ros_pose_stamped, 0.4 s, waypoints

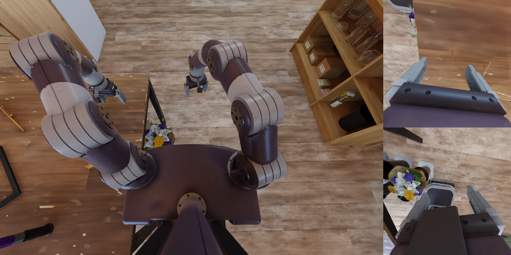R 510 -24 71, 0 0 -100, 34 -94 0, 94. L 415 394 132, 0 -1 -100, 7 100 -1, 94. Base. Head 0 68. Camera 0 1 789, 37 0 -93, 0 -100 0
right_pose: {position: {x: 0.5100, y: -0.0238, z: 0.0708}, orientation: {x: -0.985, y: -0.171, z: 0.000, w: 0.001}}
right_gripper: {position: 0.0940}
left_pose: {position: {x: 0.4150, y: 0.3941, z: 0.1322}, orientation: {x: -0.033, y: -0.999, z: 0.003, w: 0.001}}
left_gripper: {position: 0.0940}
base: {forward: 0.0000, left: 0.0000, turn_left: 0.000}
head: {pan: -0.001, tilt: 1.185}

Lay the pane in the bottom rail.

right_pose: {position: {x: 0.5103, y: -0.0238, z: 0.0706}, orientation: {x: -0.985, y: -0.171, z: 0.000, w: 0.001}}
left_pose: {position: {x: 0.4152, y: 0.3940, z: 0.1321}, orientation: {x: -0.033, y: -0.999, z: 0.003, w: 0.001}}
base: {forward: 0.0089, left: 0.0008, turn_left: 0.003}
